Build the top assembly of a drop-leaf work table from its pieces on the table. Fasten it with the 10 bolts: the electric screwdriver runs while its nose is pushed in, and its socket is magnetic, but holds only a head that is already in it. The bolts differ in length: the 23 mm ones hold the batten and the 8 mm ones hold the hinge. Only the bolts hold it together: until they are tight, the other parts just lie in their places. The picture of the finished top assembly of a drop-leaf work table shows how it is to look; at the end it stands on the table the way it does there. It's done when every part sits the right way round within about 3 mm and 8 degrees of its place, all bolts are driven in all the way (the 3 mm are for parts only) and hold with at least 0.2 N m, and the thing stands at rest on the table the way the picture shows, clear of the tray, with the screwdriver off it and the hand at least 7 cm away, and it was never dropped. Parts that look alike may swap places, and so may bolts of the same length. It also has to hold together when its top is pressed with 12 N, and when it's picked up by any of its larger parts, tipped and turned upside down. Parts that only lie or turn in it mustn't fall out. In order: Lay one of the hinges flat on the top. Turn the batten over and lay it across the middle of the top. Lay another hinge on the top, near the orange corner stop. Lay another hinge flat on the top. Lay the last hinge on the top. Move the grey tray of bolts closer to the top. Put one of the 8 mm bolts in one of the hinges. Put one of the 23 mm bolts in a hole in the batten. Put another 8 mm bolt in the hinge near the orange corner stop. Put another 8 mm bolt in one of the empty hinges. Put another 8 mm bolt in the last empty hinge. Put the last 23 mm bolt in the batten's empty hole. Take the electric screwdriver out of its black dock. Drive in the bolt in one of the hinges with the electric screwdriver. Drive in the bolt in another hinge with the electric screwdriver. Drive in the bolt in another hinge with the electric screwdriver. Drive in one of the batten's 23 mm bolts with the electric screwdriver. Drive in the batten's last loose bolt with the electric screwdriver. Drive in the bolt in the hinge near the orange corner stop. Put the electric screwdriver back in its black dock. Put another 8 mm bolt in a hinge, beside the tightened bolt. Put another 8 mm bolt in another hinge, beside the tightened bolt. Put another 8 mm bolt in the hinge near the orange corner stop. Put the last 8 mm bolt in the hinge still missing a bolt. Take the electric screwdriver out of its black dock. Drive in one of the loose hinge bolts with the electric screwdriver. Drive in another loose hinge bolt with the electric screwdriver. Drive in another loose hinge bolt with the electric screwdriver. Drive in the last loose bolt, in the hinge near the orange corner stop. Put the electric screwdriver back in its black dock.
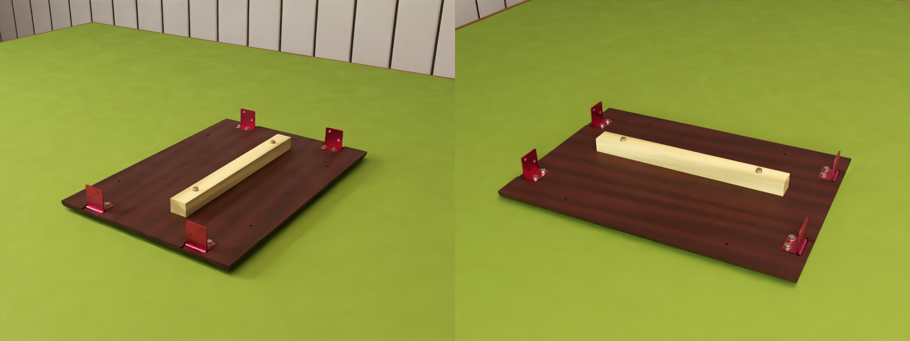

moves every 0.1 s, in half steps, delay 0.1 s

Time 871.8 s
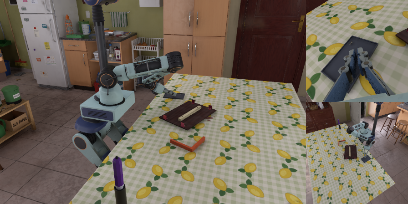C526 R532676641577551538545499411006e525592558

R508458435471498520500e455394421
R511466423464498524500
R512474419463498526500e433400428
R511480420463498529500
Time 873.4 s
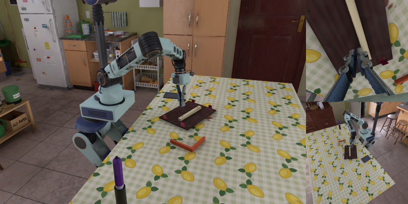C526 R541663569505598483568484428006e496563510

R506520416502496515500
R505524426503496514500e487562440
R500530441503496511500e495604428
R498534458503498506500e500632432
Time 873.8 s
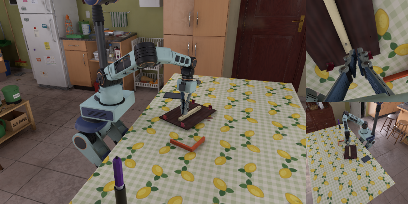C526 R542666553494599486571494430006e491572498

R497534470500498503500e502638448
R498530482e503594473
R497522492499500501500
R497510500
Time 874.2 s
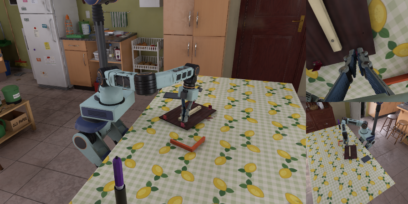C526 R541674543489599489572500431006e491598486

hold
hold
R500500500
hold
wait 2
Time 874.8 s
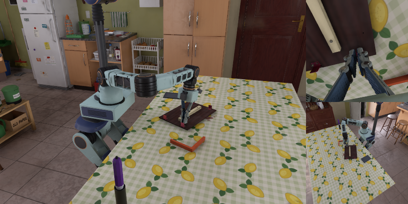C526 R541675543489599488572500431006e491599486

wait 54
R500502500
R500504500
R501508501
R500508503
R500508500
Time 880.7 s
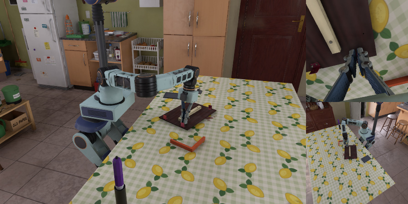C526 R541677543489599488572500431006e491599486

hold
R500502500
hold
R499502501
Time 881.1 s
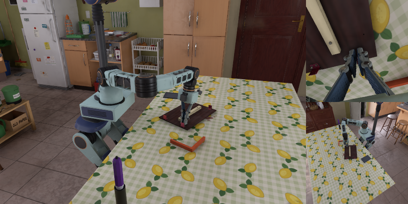C526 R541677543489599488572500431006e491599486

R500502500
hold
hold
hold
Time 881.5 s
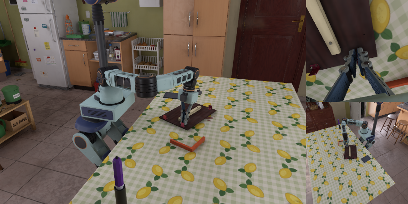C526 R541678543489599488572500431006e491599486

R500502500
hold
R500502500
R500502500
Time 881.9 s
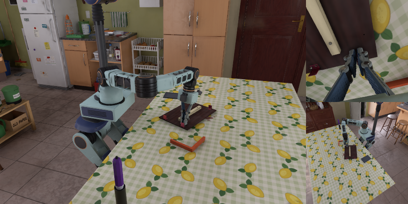C526 R541678543489599488572500431006e491600486

hold
R500502500
hold
hold
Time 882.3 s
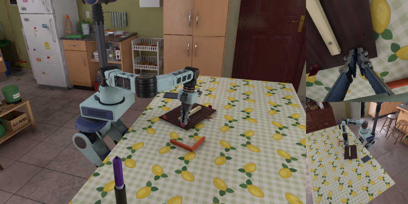C526 R541678543489599488572500431006e491600486

Re499484504
hold
hold
hold
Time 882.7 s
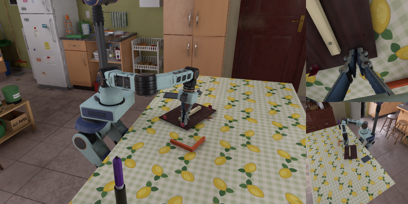C526 R541678543489599488572500431006e491598487

hold
hold
hold
hold
hold
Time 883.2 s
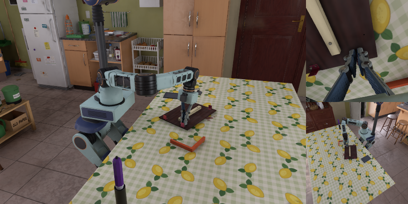C526 R541678543489599488572500431006e491597487

hold
hold
hold
hold
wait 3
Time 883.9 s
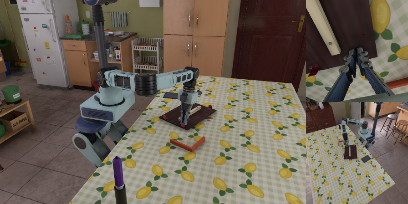C526 R541678543489599488572500431006e491597487

hold
hold
hold
hold
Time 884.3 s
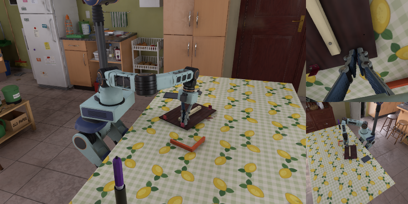C526 R541678543489599488572500431006e491597487

hold
hold
hold
hold
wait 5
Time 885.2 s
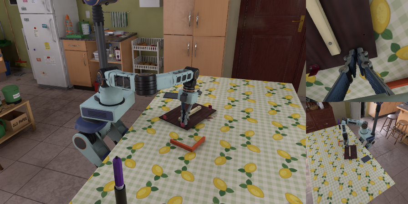C526 R541678543489599488572500431006e491597487

hold
hold
hold
hold
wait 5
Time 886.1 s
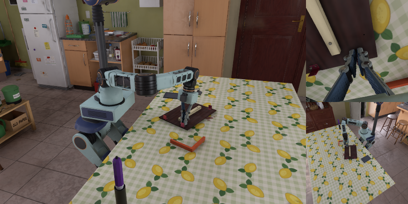C526 R541678543489599488572500431006e491597487

hold
hold
R500502500500500500514
R500500500500500500504
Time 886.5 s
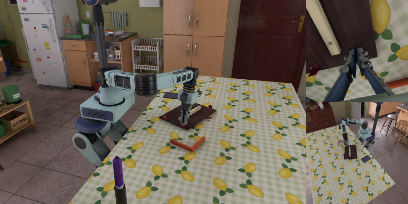C526 R541678543489599488572500431006e491597487

hold
hold
R501496501
R501486501e501500499
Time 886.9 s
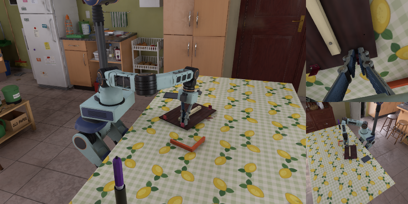C526 R541678544489599488572500431010e491597487

R502472507499504499500
R504462517496512499500
R504462534490526496500e525474529
R505472551485540492500
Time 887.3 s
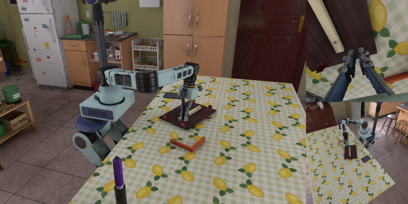C526 R541671546489598486568497426010e492595488

R504482561484550491500
R504488561483552489500
R502494557484554488500e542480558
R501494555484556485500
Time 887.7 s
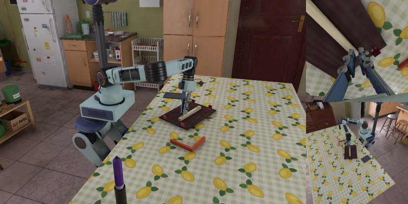C526 R542668559490597478536483408010e502588499

R502496551485556484500
R502496548485556484500
R501498547487556485500e531488555
R502496545488556484500
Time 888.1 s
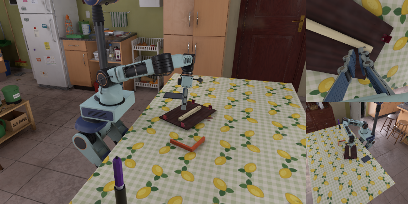C526 R543667570490595470492469405010e510583513

R502498545488558481500
R503498547488556481500
R503498547489558482500e518494552
R503498544491560481500
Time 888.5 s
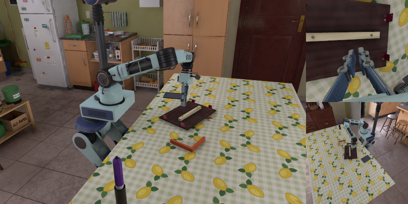C526 R543666580488593465450464421010e515580525

R502498542492558482500
R502498542492558482500
R502498542492560482500e510498539
R503498541494562483500
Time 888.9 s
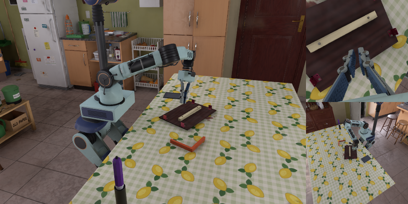C526 R544666589485592465416469455010e518579535

R505500542496562483500
R505500542497562486500
R503498541498562490500
R505498539500562492500
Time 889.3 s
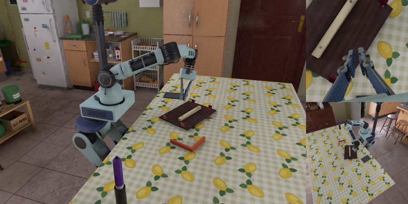C526 R544665598479593470403478500010e520579543

R503500538500562492500e503506514
R503500541500562494500
R503500541501564499500
R505500539501564501500
